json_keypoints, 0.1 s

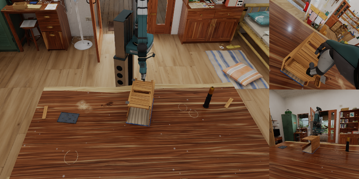R 243 -429 245, 11 2 -99, 20 -98 0, 23, tips 16 20 106, 17 73 107, 6 44 74. Base. Camera 575 -1598 1282, -24 68 -69, 94 34 1
{"arm": {"points": [229.5, -431.6, 363.7, 238.7, -407.7, 244.5, 247.6, -450.2, 244.5], "thumb": [16.5, 20.0, 106.3], "index": [16.7, 73.2, 107.1], "middle": [6.1, 43.6, 73.9]}, "base": [0.0, 0.0, 0.000]}

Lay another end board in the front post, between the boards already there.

{"arm": {"points": [272.3, -449.6, 366.3, 278.8, -421.8, 247.6, 290.6, -465.0, 246.6], "thumb": [16.6, 19.5, 106.8], "index": [16.7, 73.8, 107.1], "middle": [6.2, 43.6, 74.1]}, "base": [-0.2, 0.0, 0.000]}
